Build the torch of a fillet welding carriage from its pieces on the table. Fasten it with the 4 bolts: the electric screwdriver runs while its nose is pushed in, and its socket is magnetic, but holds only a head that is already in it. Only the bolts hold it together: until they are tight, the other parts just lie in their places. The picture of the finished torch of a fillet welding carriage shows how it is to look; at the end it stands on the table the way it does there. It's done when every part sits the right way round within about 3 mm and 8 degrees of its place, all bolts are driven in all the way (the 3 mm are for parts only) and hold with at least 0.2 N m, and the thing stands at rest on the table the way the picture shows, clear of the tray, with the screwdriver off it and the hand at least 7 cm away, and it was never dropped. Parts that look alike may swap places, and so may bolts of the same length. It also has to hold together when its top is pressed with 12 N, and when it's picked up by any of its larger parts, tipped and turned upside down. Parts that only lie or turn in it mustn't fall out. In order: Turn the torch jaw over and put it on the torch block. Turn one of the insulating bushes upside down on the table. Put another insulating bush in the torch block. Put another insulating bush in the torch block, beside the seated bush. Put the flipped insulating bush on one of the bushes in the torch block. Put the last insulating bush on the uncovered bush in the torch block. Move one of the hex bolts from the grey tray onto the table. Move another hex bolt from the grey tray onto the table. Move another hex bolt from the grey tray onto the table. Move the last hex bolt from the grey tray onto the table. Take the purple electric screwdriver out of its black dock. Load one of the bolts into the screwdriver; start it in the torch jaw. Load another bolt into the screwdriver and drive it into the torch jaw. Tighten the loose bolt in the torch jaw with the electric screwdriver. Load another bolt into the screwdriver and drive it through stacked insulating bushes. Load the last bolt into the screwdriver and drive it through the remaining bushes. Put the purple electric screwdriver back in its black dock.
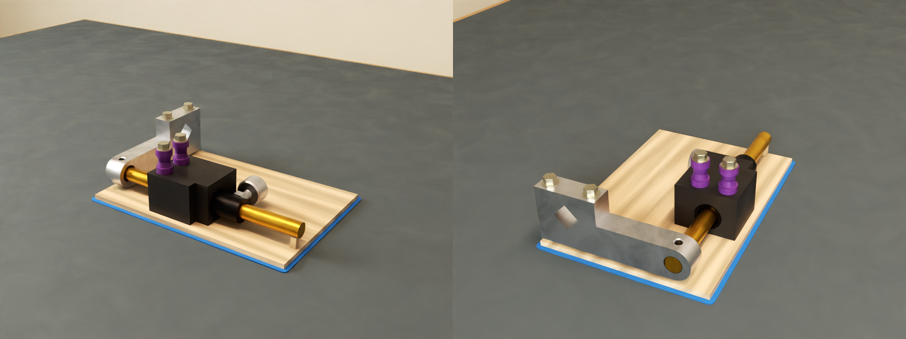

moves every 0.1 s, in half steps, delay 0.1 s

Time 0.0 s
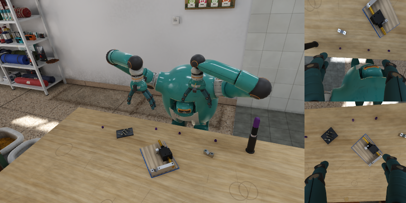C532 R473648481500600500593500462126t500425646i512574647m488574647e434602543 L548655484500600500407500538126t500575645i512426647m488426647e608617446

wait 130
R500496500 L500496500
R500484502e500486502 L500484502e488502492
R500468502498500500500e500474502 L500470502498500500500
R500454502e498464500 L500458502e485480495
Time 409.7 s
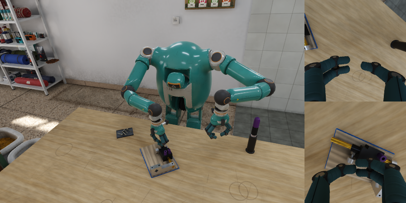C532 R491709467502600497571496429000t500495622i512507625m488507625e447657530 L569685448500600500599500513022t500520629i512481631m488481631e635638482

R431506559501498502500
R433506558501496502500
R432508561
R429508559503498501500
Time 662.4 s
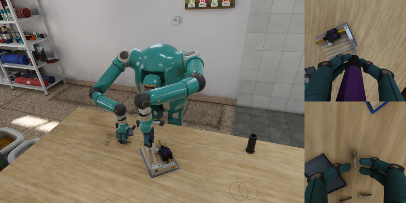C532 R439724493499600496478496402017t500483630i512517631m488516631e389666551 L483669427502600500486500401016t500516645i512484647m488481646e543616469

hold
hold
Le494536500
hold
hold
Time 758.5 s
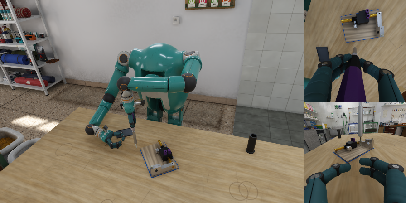C532 R437713478591520464463499407017t500482629i512516631m488516631e401689571 L462665460502600501511500401016t500516645i512484646m488481646e534616470

R466506512507456543500 L562492435
R466504512505456543500 L562492435
R468504511501456545500 L563492437
R470504510497458545500 L563492437
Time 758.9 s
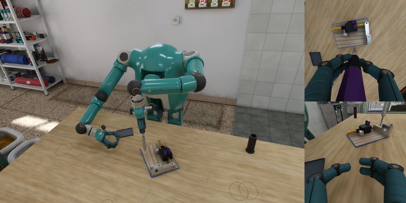C532 R429715482587550496496498400017t500482629i512516631m488516631e394675557 L476664445502600501512501401016t500516645i512484646m488481646e545616469

R470504512494458544500 L558494441497498499500
R473504513490456543500 L548494450
R473506513484456541500 L536502466
R471506514482456540500 L522512480e513500501
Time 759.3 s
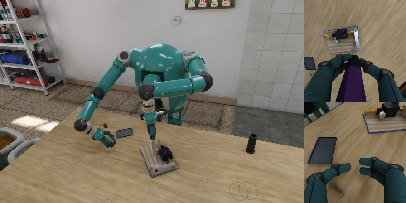C532 R422716485563576517529498404017t500482629i512516631m488516631e392666549 L488663433502600500513500401016t500516645i512484646m488481646e552615468

R470506517479456539500 L510518492500500500500
R470506517476456536500 L504514498
R473510518474458532500 L501510502
R473508518471458529500
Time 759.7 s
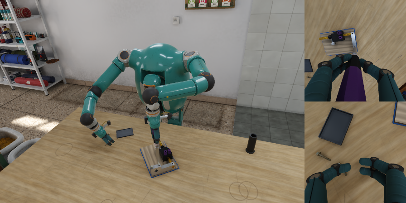C532 R415718488531593520560497420017t500482629i512516631m488516631e388663551 L492666430502600500513500401016t500516645i512484646m488481646e554616468

R475506517470460527500
R476506516474466521500
R481508512479474513500
R488514507486484508500
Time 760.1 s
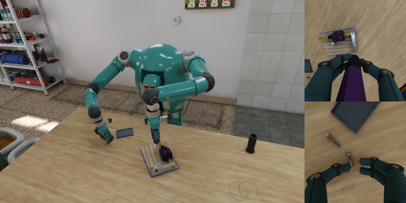C532 R409720492507600504582496442017t500482629i512516631m488516631e381662560 L492667430502600500513500401016t500516645i512484646m488481646e554617468

R495518504492492506500
R498516501
R500510500
R500506500 L500498500
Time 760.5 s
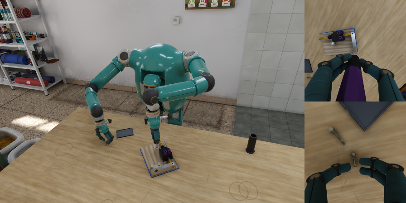C532 R407723492503600497586496449017t500482629i512516631m488516631e379663564 L492667430502600500513500401016t500516645i512484646m488481646e554617468

hold
hold
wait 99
L501500502
hold
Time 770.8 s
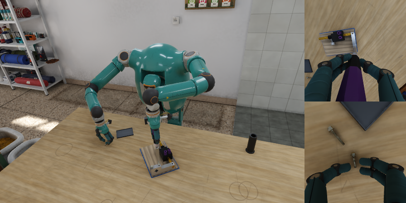C532 R407724492503600498586496449017t500482629i512516631m488516631e380663564 L492667430502600500513500401016t500516645i512484646m488481646e554617468

Li500526488
hold
hold
hold
hold
hold
hold
hold
hold
hold
hold
hold
hold
hold
hold
hold
hold
hold
hold
hold
Lt500472484
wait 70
L501500502
L501502502
L500502500
hold
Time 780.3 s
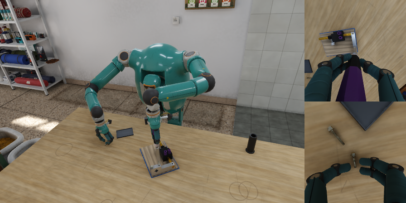C532 R407724492503600498586496449017t500482629i512516631m488516631e380663564 L492667430502600500513500401016t500516645i512484646m488481646e554617468

L498502501
hold
L500502500
hold
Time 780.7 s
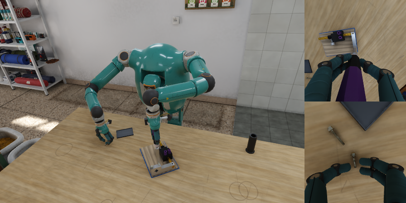C532 R407724492503600498586496449017t500482629i512516631m488516631e380663564 L491668430502600500513500401016t500516645i512484646m488481646e554617468

L500502500
hold
hold
hold
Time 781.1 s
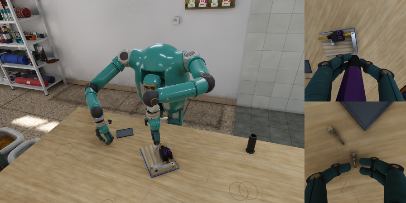C532 R407724492503600498586496449017t500482629i512516631m488516631e380663564 L491669430502600500513500401016t500516645i512484646m488481646e554618468

hold
Le496534500
hold
hold
L500496500
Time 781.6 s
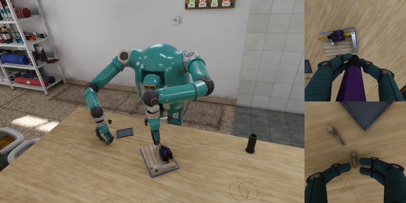C532 R407724492503600498586496449017t500482629i512516631m488516631e380663564 L491669430502600500513500401016t500516645i512484646m488481646e554622468

hold
hold
hold
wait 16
L501502502
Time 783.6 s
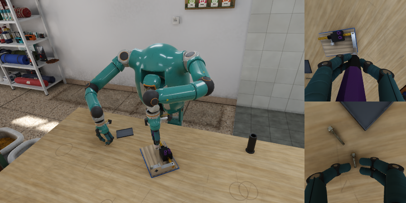C532 R407724492503600498586496449017t500482629i512516631m488516631e380663564 L492669430502600500513500401016t500516645i512484646m488481646e554622468

L501506502
L501508502
L498508501
L500508500
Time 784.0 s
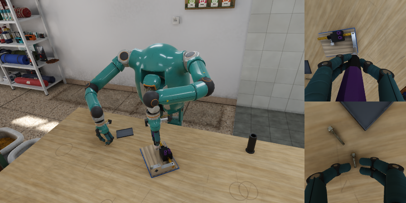C532 R407724492503600498586496449017t500482629i512516631m488516631e380663564 L491671431502600500513500401016t500516645i512484646m488481646e554623468

L500508500
L500508500
L500510500
L500510500
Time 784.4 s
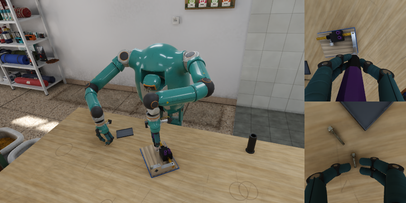C532 R407724492503600498586496449017t500482629i512516631m488516631e380663564 L491673431502600500513500401016t500516645i512484646m488481646e554624468

L500508500
L500506500
L499506503
L499506503
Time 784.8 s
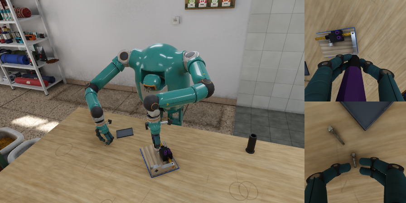C532 R407724492503600498586496449017t500482629i512516631m488516631e380663564 L491675431502600500513500401016t500516645i512484646m488481646e554625468

L498504501
L500504500
L500504500
L500504500
hold
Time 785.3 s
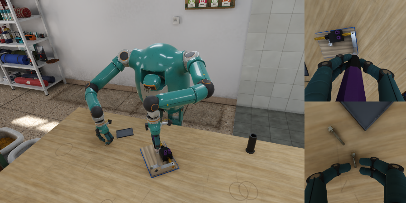C532 R407724492503600498586496449017t500482629i512516631m488516631e380663564 L491676431502600500513500401016t500516645i512484646m488481646e554626468

hold
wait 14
L500508500
L500512500
L500512500
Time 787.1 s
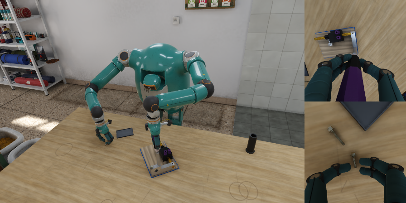C532 R407724492503600498586496449017t500482629i512516631m488516631e380663564 L491676431502600500513500401016t500516645i512484646m488481646e554626468

Lt500472485
hold
L500510500
hold
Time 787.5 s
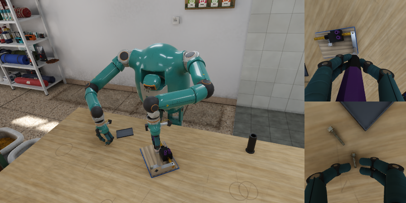C532 R407724492503600498586496449017t500482629i512516631m488516631e380663564 L491677431502600500513500401016t500516645i512484646m488481646e554626468

hold
L500510500
hold
L501510502
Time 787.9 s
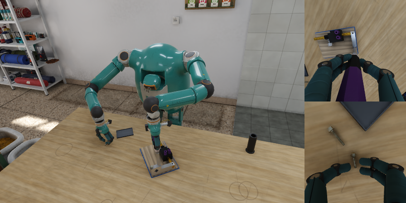C532 R407724492503600498586496449017t500482629i512516631m488516631e380663564 L491677431502600500513500401016t500516645i512484646m488481646e554626468

L501510502
L500510500
L500510500
L500512500
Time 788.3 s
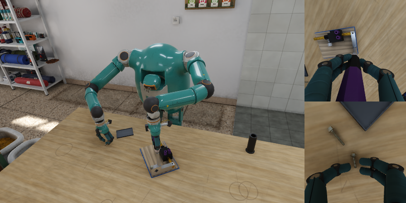C532 R407724492503600498586496449017t500482629i512516631m488516631e380663564 L491677431502600500513500401016t500516645i512484646m488481646e554627468

hold
hold
hold
L501510502
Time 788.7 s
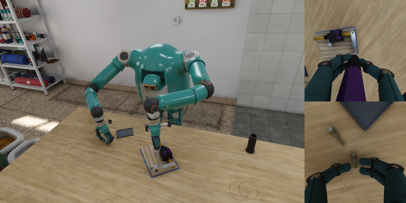C532 R407724492503600498586496449017t500482629i512516631m488516631e380663564 L491678431502600500513500401016t500516645i512484646m488481646e554627468

L501512502
hold
L500510500
L500510500
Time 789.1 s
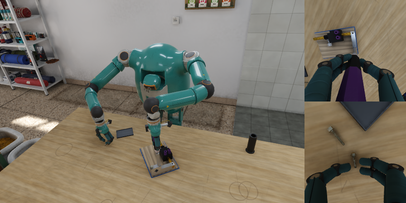C532 R407724492503600498586496449017t500482629i512516631m488516631e380663564 L491678431502600500513500401016t500516645i512484646m488481646e554627468

L500512500
hold
hold
hold
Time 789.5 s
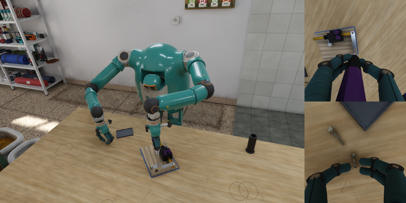C532 R407724492503600498586496449017t500482629i512516631m488516631e380663564 L491678431502600500513500401016t500516645i512484646m488481646e554627468

L501512502
hold
hold
hold
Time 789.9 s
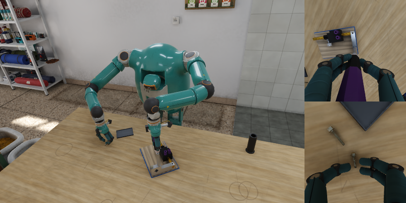C532 R407724492503600498586496449017t500482629i512516631m488516631e380663564 L491678431502600500513499401016t500516645i512484646m488481646e554627468

hold
hold
Le486566508
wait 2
L500510500t500471484m500524490
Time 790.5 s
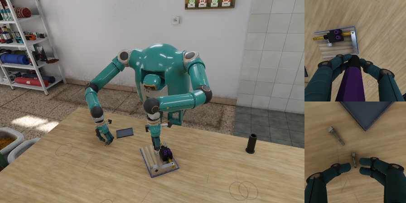C532 R407724493503600498586496449017t500482629i512516631m488516631e380663564 L491678431502600500513500401016t500516645i512484646m488481646e552635469

hold
hold
hold
hold
hold
hold
hold
hold
hold
hold
hold
hold
hold
hold
hold
hold
hold
hold
hold
hold
hold
hold
hold
hold
hold
hold
hold
Li500525488
hold
hold
Lm500525490
hold
hold
hold
hold
hold
hold
hold
hold
hold
hold
hold
hold
hold
hold
hold
hold
hold
hold
hold
hold
hold
hold
hold
hold
hold
hold
hold
hold
Lm500525489
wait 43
L502500499
L503484501e503484497
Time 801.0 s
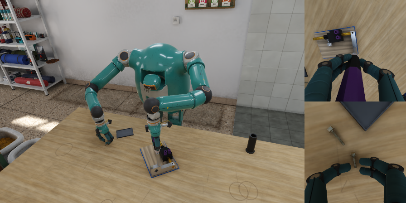C532 R407724492503600498586496449017t500482629i512516631m488516631e380663564 L491678431502600500513500401016t500516645i512484646m488481646e552635469

L497470499e500468496
Re496492500 L489456494
L474460489503500501500
L460478486
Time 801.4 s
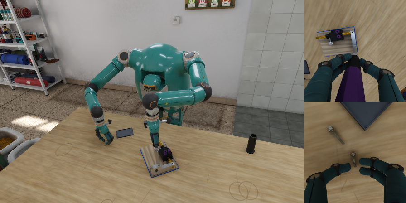C532 R407724492503600497586496449017t500482629i512516631m488516631e379662564 L490671430502600500513500401016t500516645i512484646m488481646e551629468

L462494487
L473508492
L486516497
L495516498
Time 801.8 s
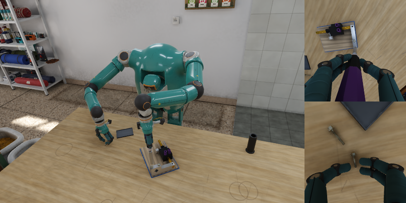C532 R407724492503600498586496449017t500482629i512516631m488516631e379662564 L482671427502600501513501401016t500516645i512484646m488481646e541627469

L500512500
hold
hold
L500500500
hold
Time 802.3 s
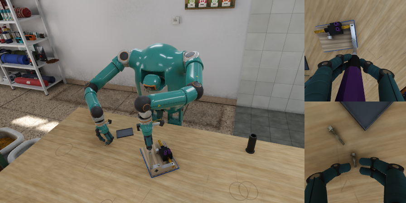C532 R407724492503600498586496449017t500482629i512516631m488516631e379662564 L482673427502600501513501401016t500516645i512484646m488481646e541628469

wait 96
Lm500526488
hold
hold
hold
hold
hold
hold
hold
hold
hold
hold
L501500502
hold
L500500500
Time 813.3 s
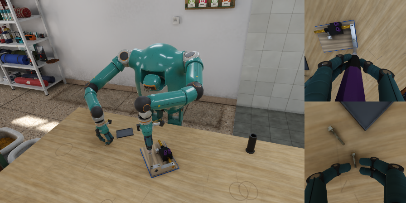C532 R407724492503600498586496449017t500482629i512516631m488516631e379662564 L482673427502600501513501401016t500516645i512484646m488481646e541628469

hold
hold
L500500500
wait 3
L500500500
hold
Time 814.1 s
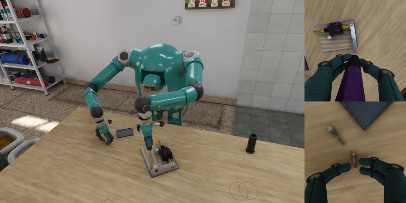C532 R407724492503600498586496449017t500482629i512516631m488516631e379662564 L482674427502600501513501401016t500516645i512484646m488481646e541628469

hold
hold
L501500502
hold
L500500500
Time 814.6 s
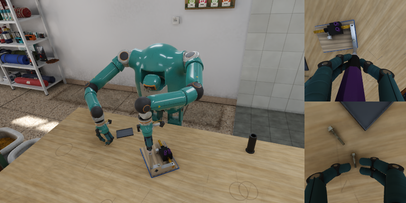C532 R407724492503600498586496449017t500482629i512516631m488516631e379662564 L482674427502600501513501401016t500516645i512484646m488481646e541629469

hold
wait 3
L500500500
hold
hold
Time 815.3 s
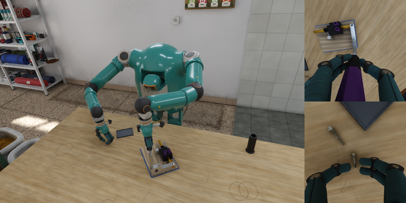C532 R407724492503600498586496449017t500482629i512516631m488516631e379662564 L482675427502600501513501401016t500516645i512484646m488481646e541629469

hold
hold
L500500500
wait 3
Le485536506
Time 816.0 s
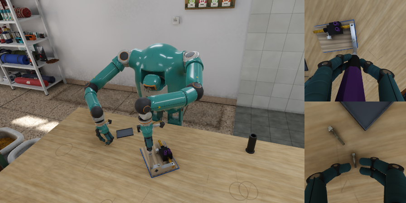C532 R407724492503600498586496449017t500482629i512516631m488516631e379662564 L482675427502600501513501401016t500516645i512484646m488481646e541629469

hold
hold
R500500500 L500500500500500500500
hold
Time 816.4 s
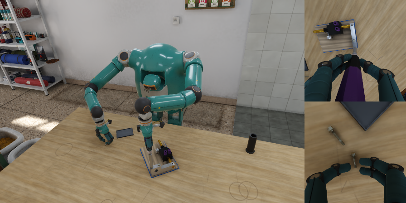C532 R407724492503600498586496449017t500482629i512516631m488516631e379662564 L482675427502600501513501401016t500516645i512484646m488481646e540634470

hold
hold
hold
hold
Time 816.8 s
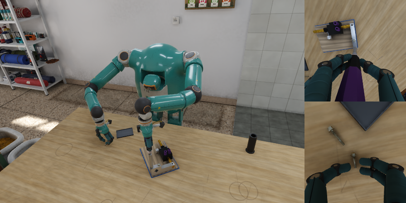C532 R407724492503600498586496449017t500482629i512516631m488516631e379662564 L482675427502600501513501401016t500516645i512484646m488481646e540634470

hold
hold
L500504500
L500510500
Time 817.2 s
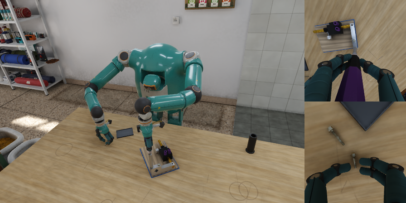C532 R407724492503600498586496449017t500482629i512516631m488516631e379662564 L482675427502600501513501401016t500516645i512484646m488481646e539634470

L501514502
L500516500
L500512500
hold
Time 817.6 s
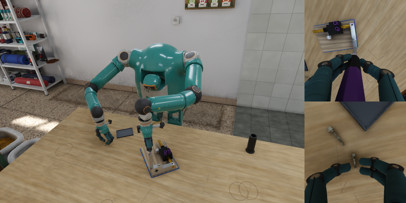C532 R407724493503600498586496449017t500482629i512516631m488516631e379662564 L482676428502600501513501401016t500516645i512484646m488481646e539634470

hold
hold
hold
hold
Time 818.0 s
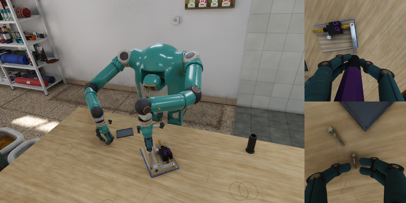C532 R407724493503600498586496449017t500482629i512516631m488516631e379662564 L482676428502600501513501401016t500516645i512484646m488481646e540634470

Lt500472485
hold
Le497512503
hold
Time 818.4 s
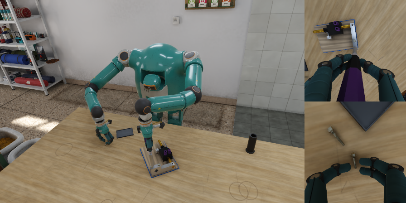C532 R407724493503600498586496449017t500482629i512516631m488516631e379662564 L482676428502600501513501401016t500516645i512484646m488481646e540634470

hold
hold
hold
Lm500525489
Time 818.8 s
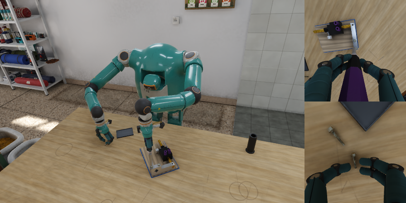C532 R407724493503600498586496449017t500482629i512516631m488516631e379662564 L482676428502600502513502401016t500516645i512484646m488481646e539635471

Li500524489
hold
hold
hold
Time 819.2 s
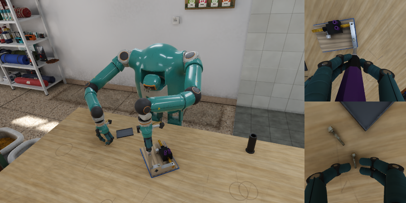C532 R407724493503600498586496449017t500482629i512516631m488516631e379662564 L482676428501600501513501401016t500516645i512484646m488481646e539636471

hold
hold
L501512502t500471484
hold
